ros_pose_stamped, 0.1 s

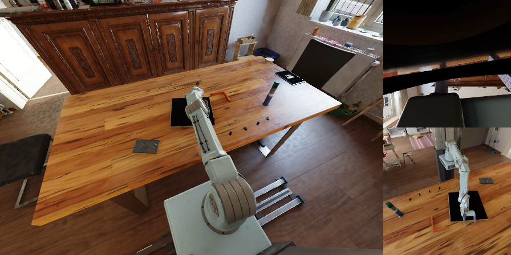R 872 -237 18, 69 -25 -68, 34 94 0, 72. Base. Camera 11 155 744, 59 -25 -77, -39 -92 0
pose: {position: {x: 0.8719, y: -0.2368, z: 0.0183}, orientation: {x: 0.155, y: 0.903, z: -0.070, w: 0.395}}
gripper: {position: 0.0717}
base: {forward: 0.0000, left: 0.0000, turn_left: 0.000}

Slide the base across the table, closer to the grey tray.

pose: {position: {x: 0.8620, y: -0.2332, z: 0.0136}, orientation: {x: 0.155, y: 0.903, z: -0.069, w: 0.395}}
